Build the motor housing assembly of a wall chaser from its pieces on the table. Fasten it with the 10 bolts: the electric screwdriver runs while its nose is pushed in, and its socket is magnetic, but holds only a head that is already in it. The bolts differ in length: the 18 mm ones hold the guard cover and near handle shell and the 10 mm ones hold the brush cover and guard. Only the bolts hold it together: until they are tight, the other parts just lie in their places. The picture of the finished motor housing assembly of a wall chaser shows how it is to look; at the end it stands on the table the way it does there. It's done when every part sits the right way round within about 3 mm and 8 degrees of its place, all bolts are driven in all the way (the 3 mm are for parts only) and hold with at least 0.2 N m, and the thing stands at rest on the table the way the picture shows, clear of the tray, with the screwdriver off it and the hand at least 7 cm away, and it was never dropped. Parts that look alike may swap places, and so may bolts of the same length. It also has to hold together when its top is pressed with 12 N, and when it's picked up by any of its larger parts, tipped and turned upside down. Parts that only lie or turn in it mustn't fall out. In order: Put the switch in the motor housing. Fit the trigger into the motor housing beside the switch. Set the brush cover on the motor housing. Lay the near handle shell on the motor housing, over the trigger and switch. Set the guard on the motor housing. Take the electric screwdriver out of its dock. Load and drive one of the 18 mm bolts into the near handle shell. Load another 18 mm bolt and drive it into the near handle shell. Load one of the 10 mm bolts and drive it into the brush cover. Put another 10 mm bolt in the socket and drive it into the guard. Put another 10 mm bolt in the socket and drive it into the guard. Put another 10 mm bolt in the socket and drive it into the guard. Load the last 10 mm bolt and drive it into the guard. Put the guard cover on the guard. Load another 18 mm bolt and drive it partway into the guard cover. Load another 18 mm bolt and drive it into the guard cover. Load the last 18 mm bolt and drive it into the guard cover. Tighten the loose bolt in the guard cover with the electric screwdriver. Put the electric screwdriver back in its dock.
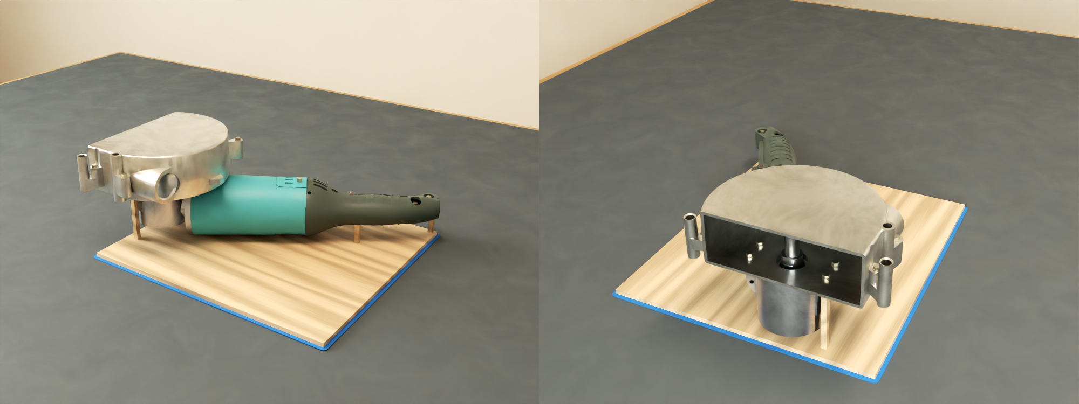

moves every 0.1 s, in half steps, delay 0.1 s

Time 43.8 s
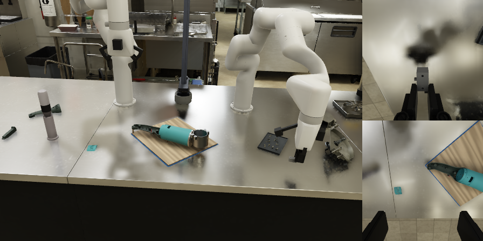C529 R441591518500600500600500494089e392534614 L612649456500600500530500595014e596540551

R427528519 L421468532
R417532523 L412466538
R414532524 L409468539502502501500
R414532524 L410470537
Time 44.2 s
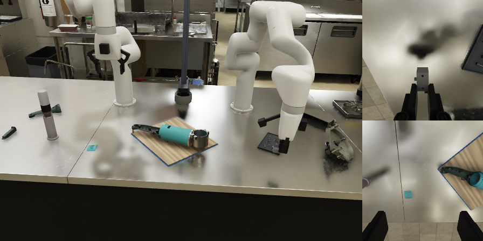C529 R425597522500600500600500494089e386540622 L595642464500600500531500595014e591534560

R417532523 L411474536
R424528520 L411474536
R437524517 L408474537501502503500
R454516514 L410476537
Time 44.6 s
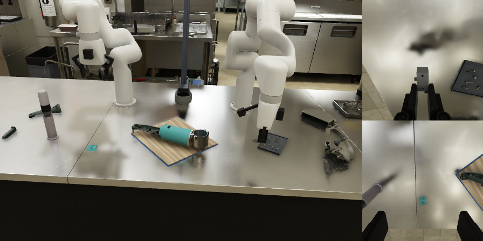C529 R409603527501600500600499494089e383545631 L576637471500600500532500595014e587530568

R469512510e491514514 L409478539502502501500
R483504503 L404478539
L405480537500502500500
L407482538
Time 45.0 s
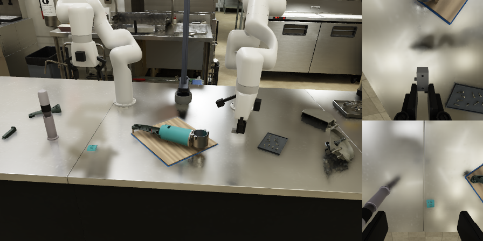C529 R403605528500600500600500494089e381547632 L557632479499600501533500594014e584529573

R500500500 L404484539500502500500
L404490539502502501500
L408494537
L405500537501502503500
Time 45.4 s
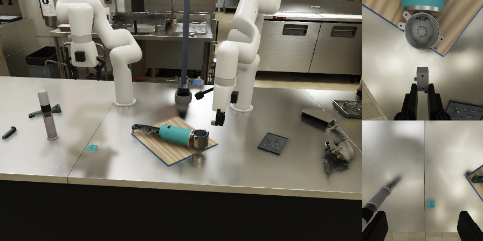C529 R403605528500600500600500494089e381547632 L537629487499600501534500594014e582528575

L403500537499504502500
L408504537
L405508537
L404512539500502500500
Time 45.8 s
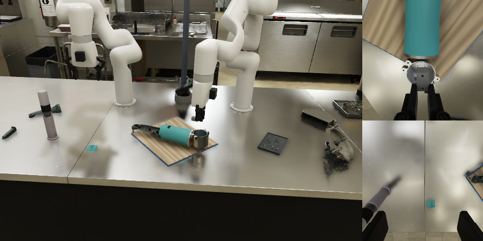C529 R403605528500600500600500494089e381547632 L518630495498600501536500593014e578530573

L405514537
L407514538499502502500
L405516542
L411518540499502502500
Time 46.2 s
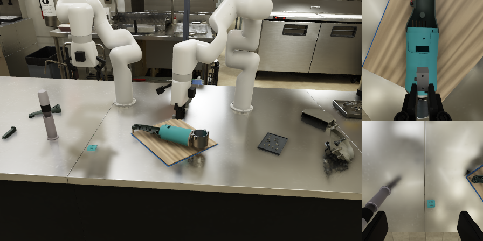C529 R403605528500600500600500494089e381547632 L498633504498600501537500593014e572532568

L412522538
L410528537
L415530535500502500500
L428536531
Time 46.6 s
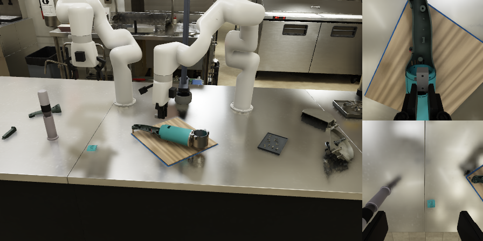C529 R403605528500600500600500494089e381547632 L479638512498600501538500593014e563538563

L441542523499502502500
L460542515
L476538509
L490526502
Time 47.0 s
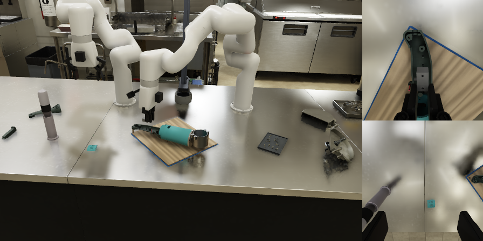C529 R403605528500600500600500494089e381547632 L468646516498600501539500592014e556543559

L496520503
L501512498
hold
hold
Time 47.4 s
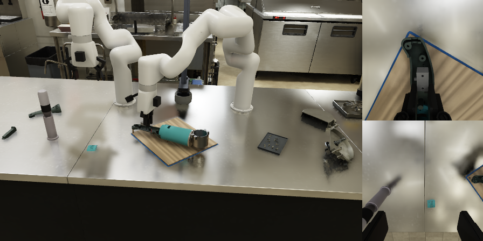C529 R403605528500600500600500494089e381547632 L467650516497600501539500592014e555544558

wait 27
L499500502
L499502502
hold
L502504501
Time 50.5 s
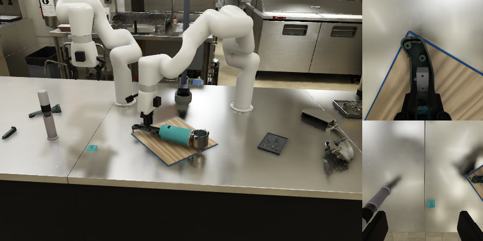C529 R403605528500600500600500494089e381547632 L467650516497600501539500592014e555544558

L502506501
L502508501
L500508500
L500508500
